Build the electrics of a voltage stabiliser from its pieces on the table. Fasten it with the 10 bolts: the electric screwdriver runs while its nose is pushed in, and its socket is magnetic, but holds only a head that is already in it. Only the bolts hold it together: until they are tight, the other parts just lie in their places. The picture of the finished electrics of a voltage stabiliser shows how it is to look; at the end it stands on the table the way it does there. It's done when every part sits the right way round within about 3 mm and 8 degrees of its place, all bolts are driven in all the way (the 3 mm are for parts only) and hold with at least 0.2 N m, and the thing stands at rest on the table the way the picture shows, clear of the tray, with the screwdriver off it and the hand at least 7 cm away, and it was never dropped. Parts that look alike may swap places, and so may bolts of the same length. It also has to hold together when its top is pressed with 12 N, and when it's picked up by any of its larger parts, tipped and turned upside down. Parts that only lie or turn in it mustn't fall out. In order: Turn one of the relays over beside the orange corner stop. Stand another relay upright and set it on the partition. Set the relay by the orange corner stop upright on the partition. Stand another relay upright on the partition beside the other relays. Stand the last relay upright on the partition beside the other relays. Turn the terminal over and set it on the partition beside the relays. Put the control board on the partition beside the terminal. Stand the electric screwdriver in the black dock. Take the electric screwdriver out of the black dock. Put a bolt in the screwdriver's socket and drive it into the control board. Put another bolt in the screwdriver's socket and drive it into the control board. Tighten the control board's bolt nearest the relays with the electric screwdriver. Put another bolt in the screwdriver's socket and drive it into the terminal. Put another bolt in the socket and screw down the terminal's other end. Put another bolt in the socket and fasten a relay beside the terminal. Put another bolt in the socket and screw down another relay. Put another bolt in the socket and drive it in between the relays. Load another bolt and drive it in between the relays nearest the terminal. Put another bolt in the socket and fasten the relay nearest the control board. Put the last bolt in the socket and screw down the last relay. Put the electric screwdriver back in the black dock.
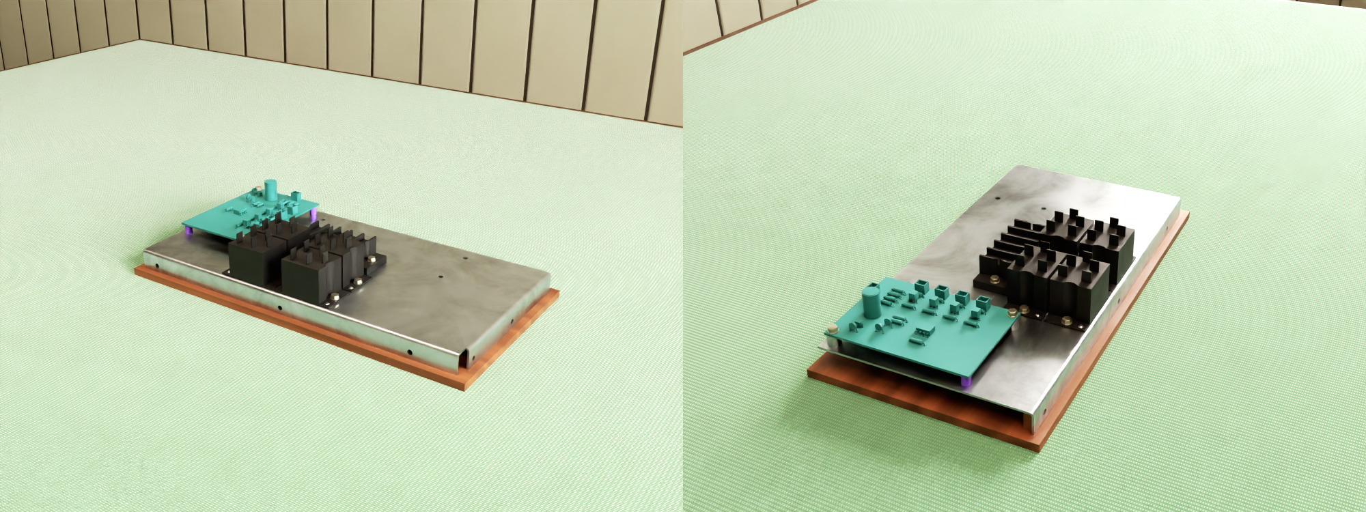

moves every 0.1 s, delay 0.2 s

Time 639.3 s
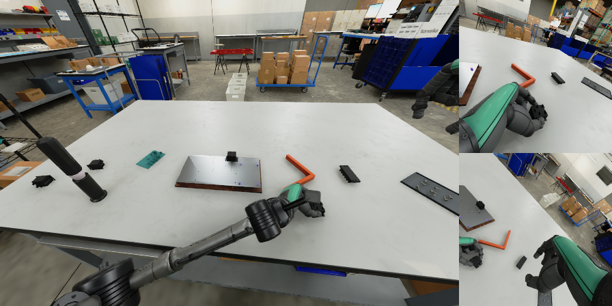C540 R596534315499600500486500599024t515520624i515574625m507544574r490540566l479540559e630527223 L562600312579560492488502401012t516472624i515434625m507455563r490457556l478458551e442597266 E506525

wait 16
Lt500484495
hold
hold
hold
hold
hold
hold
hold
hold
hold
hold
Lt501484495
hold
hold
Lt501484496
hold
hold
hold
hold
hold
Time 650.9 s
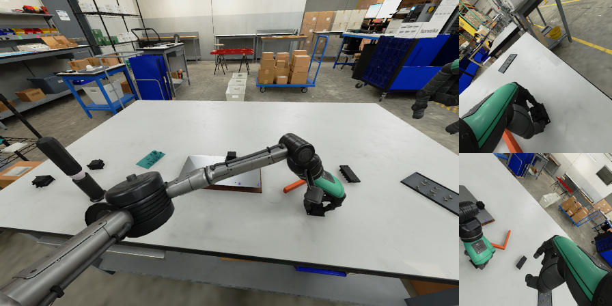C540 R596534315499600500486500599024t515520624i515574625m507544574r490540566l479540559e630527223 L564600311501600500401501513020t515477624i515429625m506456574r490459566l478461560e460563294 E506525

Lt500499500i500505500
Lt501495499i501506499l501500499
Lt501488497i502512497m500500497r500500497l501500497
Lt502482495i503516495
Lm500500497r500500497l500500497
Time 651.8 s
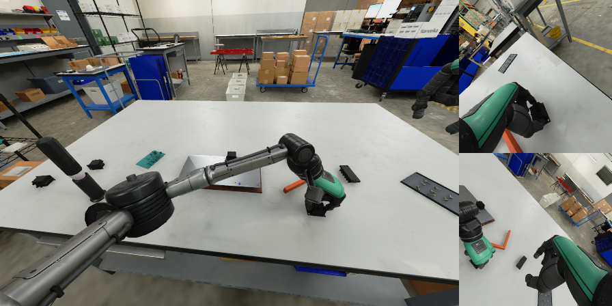C540 R596534315499600500486500599024t515520624i515574625m507544574r490540566l479540559e630527223 L564600311501600500401501513014t515474624i516433625m507456570r490460562l479461556e460563294 E506525

Lm500500497r500499497l500500498
Lt502483495m500500497l500500498
Lm500500497r500499498l500499498
Lm500499498r500499498
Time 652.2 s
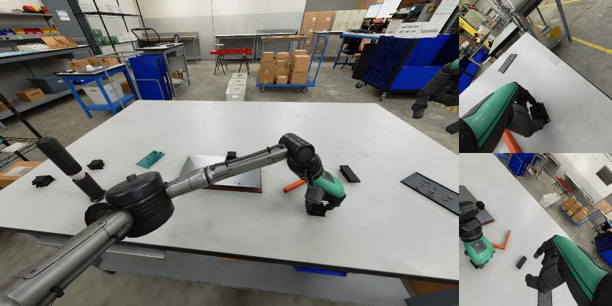C540 R596534315499600500486500599024t515520624i515574625m507544574r490540566l479540559e630527223 L564600311501600500401501513014t515474625i515433625m507456566r490459559l479460553e460563294 E506525

Lm500499498l500499499
Lr500499499l500499499
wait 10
Lt501483495
hold
hold
hold
hold
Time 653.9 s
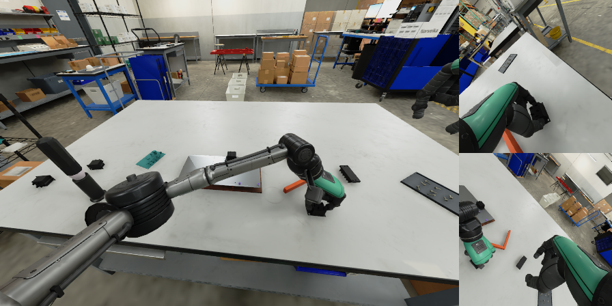C540 R596534315499600500486500599024t515520624i515574625m507544574r490540566l479540559e630527223 L564600311501600500401501513014t515473624i515433625m507455563r490458556l478458551e460563294 E506525

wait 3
L500498500
L500490500
L498481501
L493473504
L486471508
L476475516
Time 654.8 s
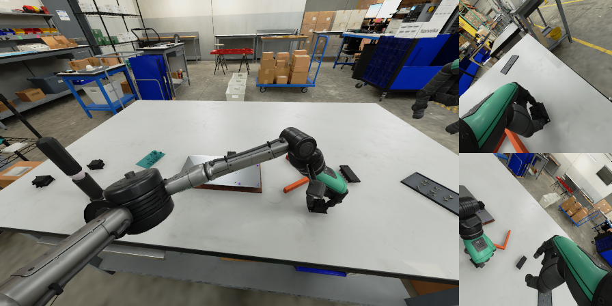C540 R596534315499600500486500599024t515520624i515574625m507544574r490540566l479540559e630527223 L563595311501600500401501513014t515473624i515433625m507455563r490458556l478458551e460562295 E506525

L466483525
L461488530
L459491530
L459493530e474494502
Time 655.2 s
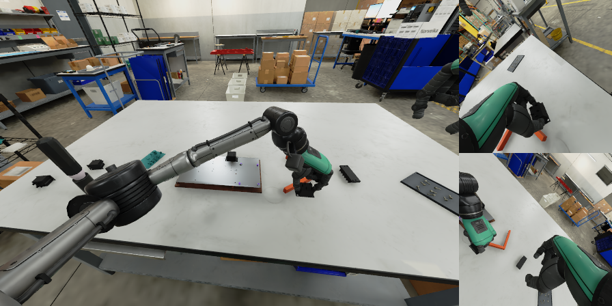C540 R596534315499600500486499599024t515520624i515574625m507544574r490540566l479540559e630527223 L552586320501600500401501513014t515473624i515433625m507455563r490458556l478458551e454558297 E506525

L460494530
L459492530501499500500
L457492530
L457493530
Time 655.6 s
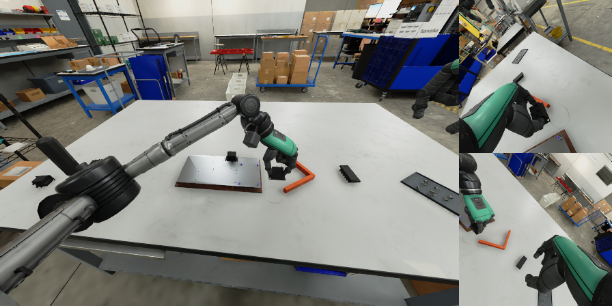C540 R596534315499600500486500599024t515520624i515574625m507544574r490540566l479540559e630527223 L538583331501600500401501513014t515473624i515433625m507455563r490458556l478458551e443556298 E506525

L460494529
L462494527500500501500
L463494525
L467498523
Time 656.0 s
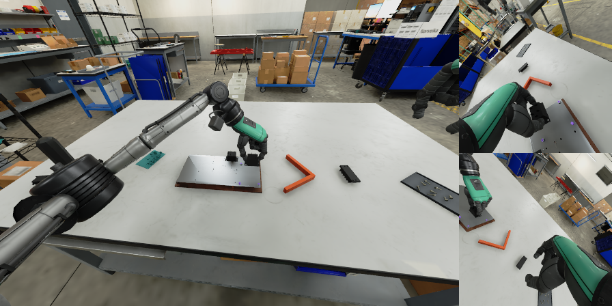C540 R596534315499600500486499599024t515520624i515574625m507544574r490540566l479540559e630527223 L518580345502600501401502512014t515473624i515433625m507455563r490458556l478458551e435555297 E506525

L471504521e493494500
L479514516
L486521510
L494524504
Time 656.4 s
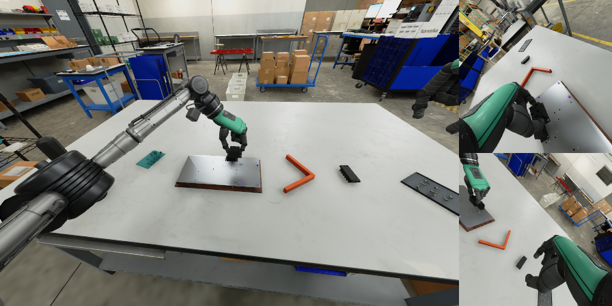C540 R596534315499600500486500599024t515520624i515574625m507544574r490540566l479540559e630527223 L505580355501600501401501512014t515473624i515433625m507455563r490458556l478458551e431552297 E506525

L498521502
L499518500
L499514500
L500507500501499500500
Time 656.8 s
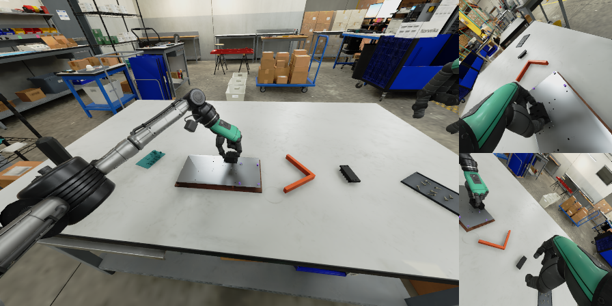C540 R596534315499600500486500599024t515520624i515574625m507544574r490540566l479540559e630527223 L502590357501600500401501512014t515473624i515433625m507455563r490458556l478458551e431555296 E506525

hold
L500499499500500500500
hold
hold
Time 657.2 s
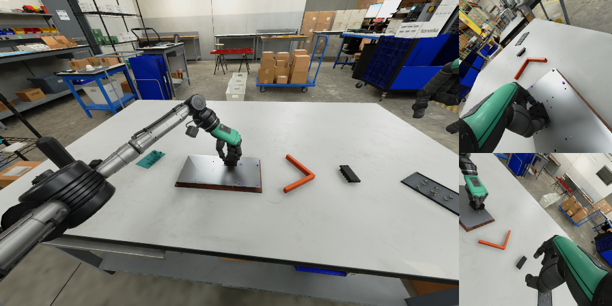C540 R596534315499600500486500599024t515520624i515574625m507544574r490540566l479540559e630527223 L502593357501600501401501511014t515473624i515433625m507455563r490458556l478458551e430557296 E506525

hold
hold
hold
L500500500
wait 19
Lt502483495
hold
hold
hold
hold
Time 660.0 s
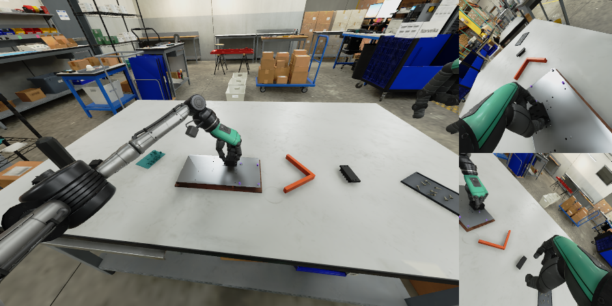C540 R596534315499600500486500599024t515520624i515574625m507544574r490540566l479540559e630527223 L502593357501600501401501511014t515473624i515433625m507455563r490458556l478458551e430557296 E506525

hold
hold
Lt501483495
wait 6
L500501501
L500502502
L501502503
L501502503
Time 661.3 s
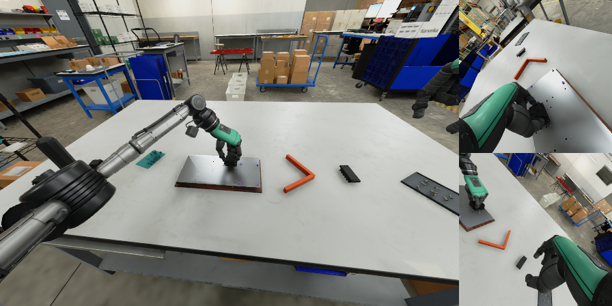C540 R596534315499600500486500599024t515520624i515574625m507544574r490540566l479540559e630527223 L502593357501600501401501511014t515473624i515433625m507455563r490458556l478458551e430557296 E506525

L501502501
L500502500
L500502499
L500503500
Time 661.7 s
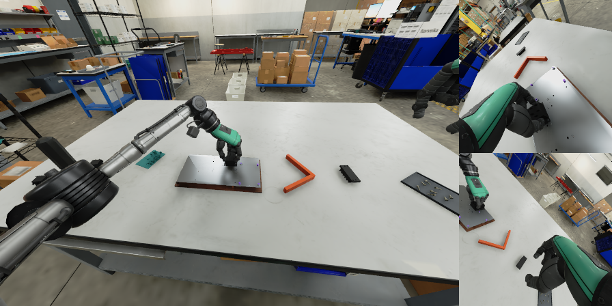C540 R596534315499600500486500599024t515520624i515574625m507544574r490540566l479540559e630527223 L503594358501600501401501511014t515473624i515433625m507455563r490458556l478458551e432557296 E506525

L500503500499500500500
hold
hold
hold
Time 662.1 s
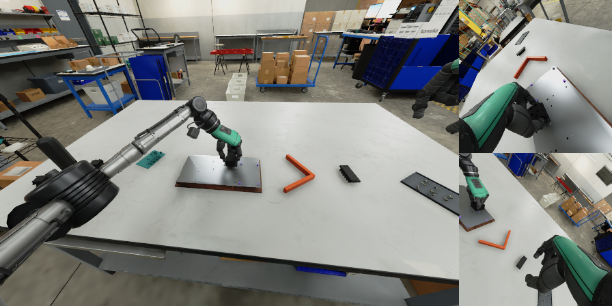C540 R596534315499600500486499599024t515520624i515574625m507544574r490540566l479540559e630527223 L503595358501600500401501511014t515473624i515433625m507455563r490458556l478458551e432557296 E506525

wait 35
Lt500483496
hold
Lt500483495
L500502500500501501500
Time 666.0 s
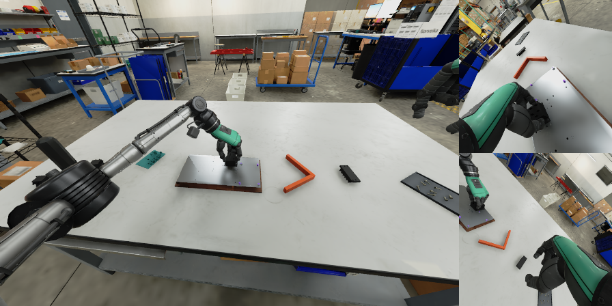C540 R596534315499600500486499599024t515520624i515574625m507544574r490540566l479540559e630527223 L503594358501600500401501511014t515474624i515434625m507455563r490458556l478458551e432557296 E506525

hold
L500501500499501501500
hold
hold
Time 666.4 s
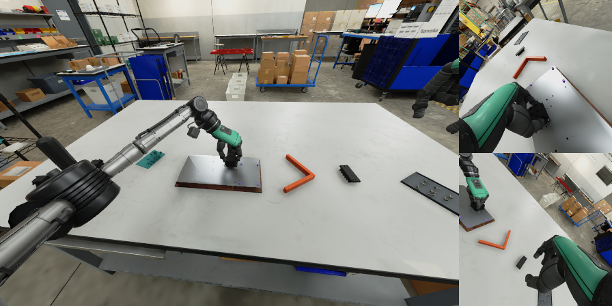C540 R596534315499600500486499599024t515520624i515574625m507544574r490540566l479540559e630527223 L503595358500600500401500512014t515473624i515433625m507455563r490458556l478458551e432557296 E506525

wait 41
Lt500491498i501509498
Lt501500500i500501500
Lt500501500i500499500
Lt500501500i500498500
L500501500t500502500i500498500
Lt500503500i500498500
Lt500503500i501497500
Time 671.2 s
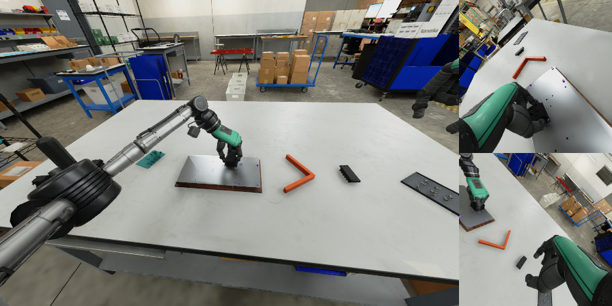C540 R596534315499600500486500599024t515520624i515574625m507544574r490540566l479540559e630527223 L503595358500600499401500513017t515475624i515431626m507455563r490458556l478458551e433557297 E506525

Li500497500m500501503r500501503l500501502
Lm500501506r500501505l500501504
Lr500501505l500501504
Lm500500506r500501506l500501505
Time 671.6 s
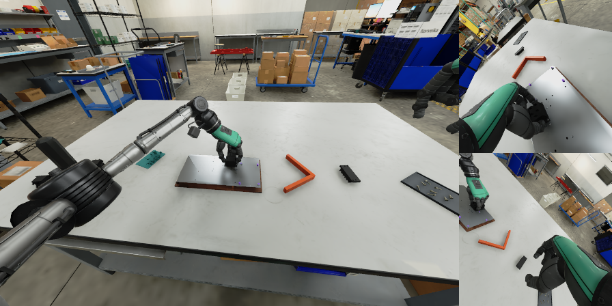C540 R596534315499600500486500599024t515520624i515574625m507544574r490540566l479540559e630527223 L503595358500600499401500513022t515478624i515428626m507455563r490458557l478458551e433557296 E506525

Lm499500506r500501505l500501504
Ll500501504
Li500501500m500500502
Li500501500m500500501
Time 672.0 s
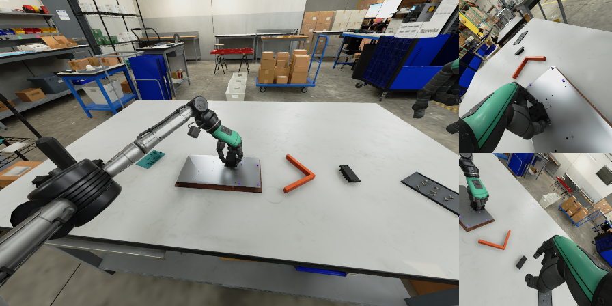C540 R596534315499600500486500599024t515520624i515574625m507544574r490540566l479540559e630527223 L503595358500600499401500513022t515479624i515427626m507456570r490459563l478460557e433557296 E506525

Lm500500501
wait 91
L500495500
L500490500
L500484499
L500481499
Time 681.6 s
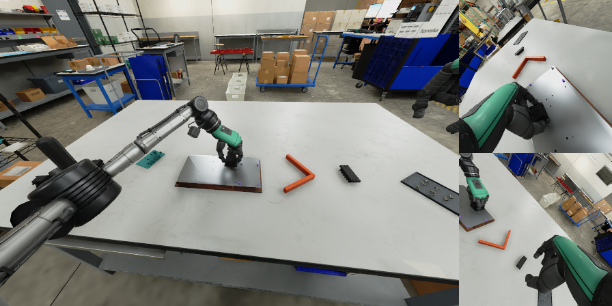C540 R596534315499600500486500599024t515520624i515574625m507544574r490540566l479540559e630527223 L503595358500600499401500513022t515479624i515427626m506457574r490460566l478460560e433557297 E506525

L499478500
L499479500
L499486500
hold
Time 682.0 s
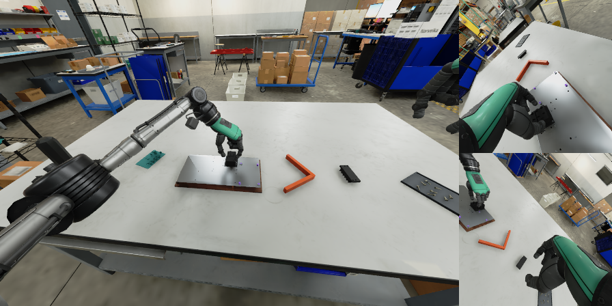C540 R596534315499600500486500599024t515520624i515574625m507544574r490540566l479540559e630527223 L503588358500600499401500513022t515479624i515427626m506457574r490460566l478460560e433554297 E506525

hold
hold
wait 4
B500503500
B500514500
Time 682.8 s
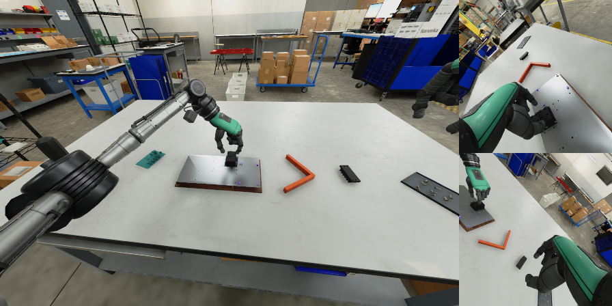C540 R596534315499600500486500599024t515520624i515574625m507544574r490540566l479540559e630527223 L503584358500600499401500513022t515479624i515427626m506457574r490460566l478460560e433553298 E506525

B500527500
B500535500
L495500500 B500530501
B500517500
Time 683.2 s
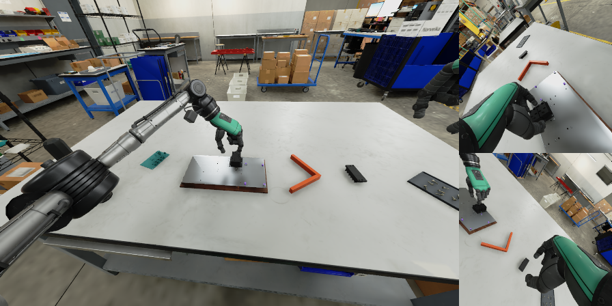C540 R596535315499600500486499599024t515520624i515574625m507544574r490540566l479540559e628527223 L502584358499600499401499513022t515479624i515427626m506457574r490460566l478460560e431553298 E506525

L505499499500500501500
hold
B500501500
L497500500
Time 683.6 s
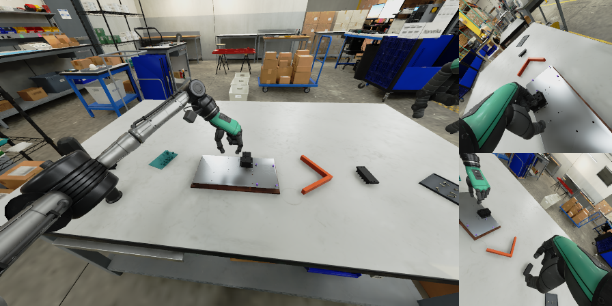C540 R596534315499600500486500599024t515520624i515574625m507544574r490540566l479540559e629527223 L503584358500600499401500513022t515479624i515427626m506457574r490460566l478460560e433553298 E506525

B500504501
B500504500
B500504500
B500504500
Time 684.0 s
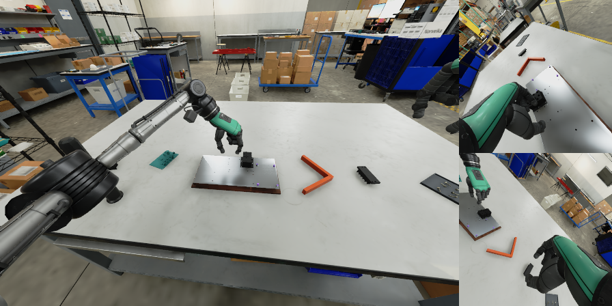C540 R596534315499600500486500599024t515520624i515574625m507544574r490540566l479540559e630527223 L503584358500600499401500513022t515479624i515427626m506457574r490460566l478460560e434552298 E506525

B500505500
B500506500
B500506500
B500507500
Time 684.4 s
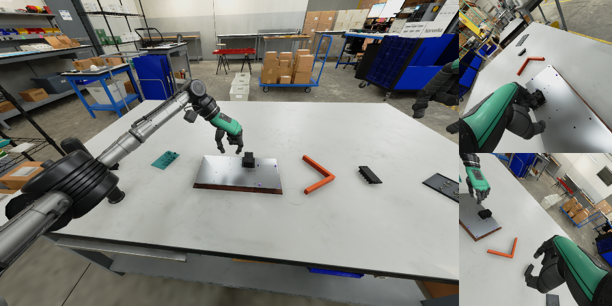C540 R596534315499600500486500599024t515520624i515574625m507544574r490540566l479540559e630527223 L503584357500600499401500513022t515479624i515427626m506457574r490460566l478460560e433553298 E506525

B500507500
B500508500
B500509500
B500509500
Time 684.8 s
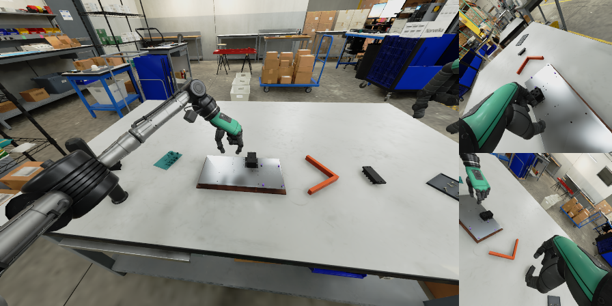C540 R596534315499600500486500599024t515520624i515574625m507544574r490540566l479540559e630527223 L503584357500600499401500513022t515479624i515427626m506457574r490460566l478460560e433553298 E506525

B500509500
B500510500
B500510500
B500510500
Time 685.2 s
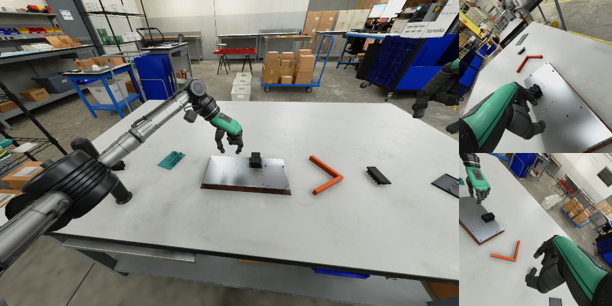C540 R596534315499600500486500599024t515520624i515574625m507544574r490540566l479540559e630527223 L503584358499600499401500513022t515479624i515427626m506457574r490460566l478460560e433553298 E506525

B500510500
B500511500
B500511500
B500511500
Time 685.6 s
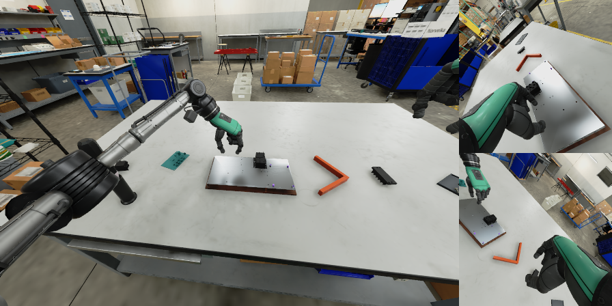C540 R596534315499600500486500599024t515520624i515574625m507544574r490540566l479540559e630527223 L503584358500600499401500513022t515479624i515427626m506457574r490460566l478460560e434553298 E506525

B500511500
B500512500
B500512500
B500511500
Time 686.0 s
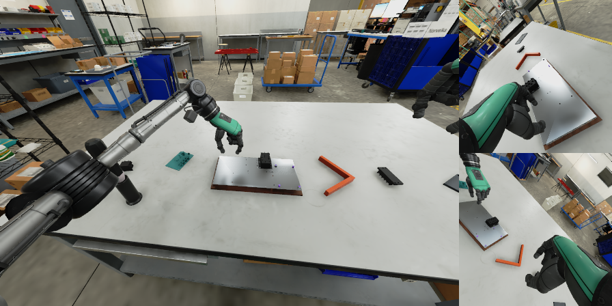C540 R596534315499600500486500599024t515520624i515574625m507544574r490540566l479540559e630527223 L503584358499600499401500513022t515479624i515427626m506457574r490460566l478460560e434553298 E506525

B500511500
B501512500
B501512500
B500511500
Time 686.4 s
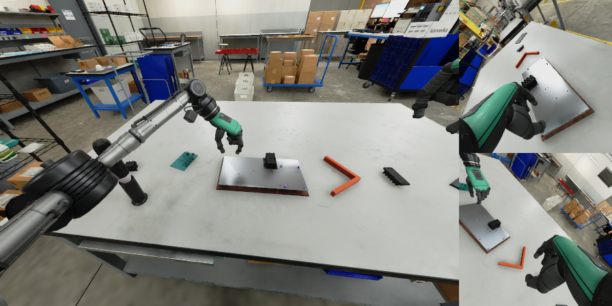C540 R596534315499600500486500599024t515520624i515574625m507544574r490540566l479540559e630527223 L503584358499600499401500513022t515479624i515427626m506457574r490460566l478460560e434553298 E506525

B499510500
B500510500
B500510500
B500511500
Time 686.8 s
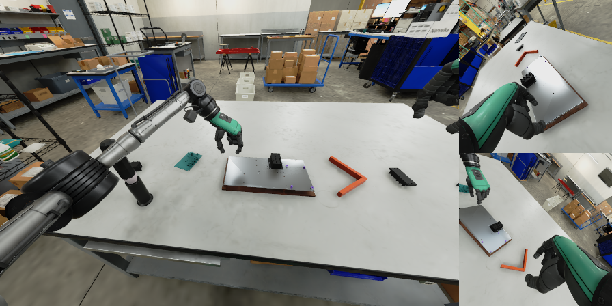C540 R596534315499600500486500599024t515520624i515574625m507544574r490540566l479540559e630527223 L503584357500600499401500513022t515479624i515427626m506457574r490460566l478460560e433552298 E506525

B500510500
B500509500
B500509501
B500509501
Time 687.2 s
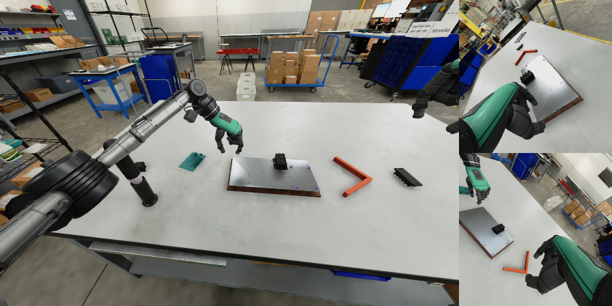C540 R596534315499600500486500599024t515520624i515574625m507544574r490540566l479540559e630527223 L503584358500600499401500513022t515479624i515427626m506457574r490460566l478460560e433552298 E506525

B500508500
B500508500
B500508500
B500507500
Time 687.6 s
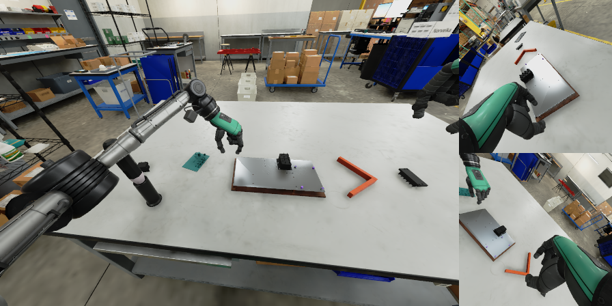C540 R596534315499600500486499599024t515520624i515574625m507544574r490540566l479540559e630527223 L503584358500600499401500513022t515479624i515427626m506457574r490460566l478460560e433552298 E506525

B500506500
B500505500
B500504500
B500504500
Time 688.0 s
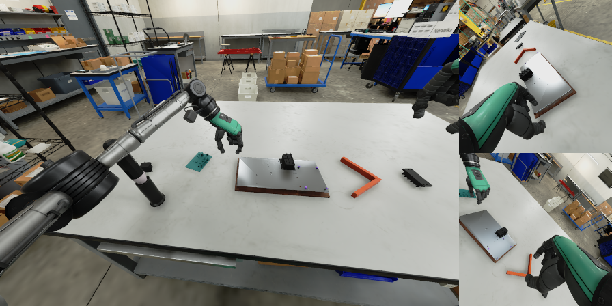C540 R596534315499600500486499599024t515520624i515574625m507544574r490540566l479540559e630527223 L503584358499600499401500513022t515479624i515427626m506457574r490460566l478460560e433553298 E506525

B500504500
B500503500
B500502500
B500502500
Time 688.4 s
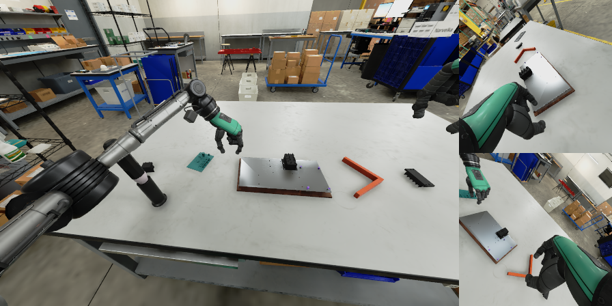C540 R596534315499600500486499599024t515520624i515574625m507544574r490540566l479540559e630527223 L503584358499600499401500513022t515479624i515427626m506457574r490460566l478460560e433553298 E506525

hold
hold
B500501500
B500502500
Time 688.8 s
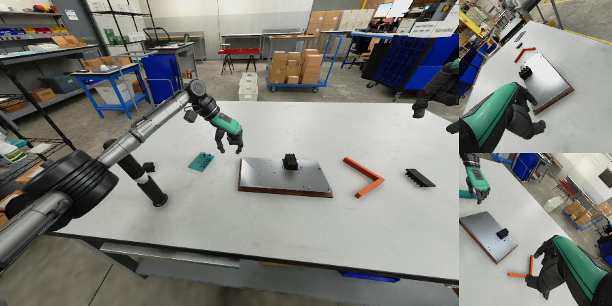C540 R596534315499600500486500599024t515520624i515574625m507544574r490540566l479540559e630527223 L503584357499600499401500513022t515479624i515427626m506457574r490460566l478460560e433552298 E506525

B500503500
B500504500
B500506500
B500507500
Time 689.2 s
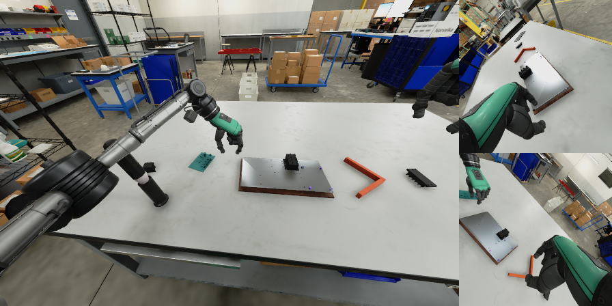C540 R596534315499600500486499599024t515520624i515574625m507544574r490540566l479540559e630527223 L503584357499600499401500513022t515479624i515427626m506457574r490460566l478460560e433552298 E506525

B500508500
B500509500
B500509500
B500510500
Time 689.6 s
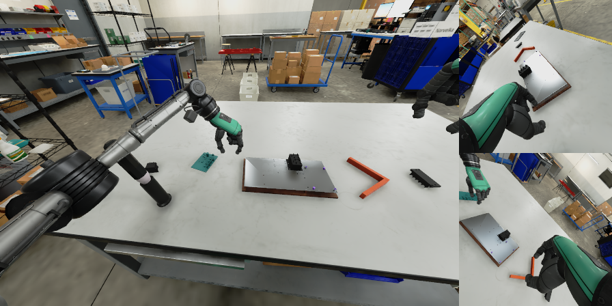C540 R596534315499600500486499599024t515520624i515574625m507544574r490540566l479540559e630527223 L503584358499600499401500513022t515479624i515427626m506457574r490460566l478460560e433552298 E506525

B500510500
B500511500
B500511500
B500511500
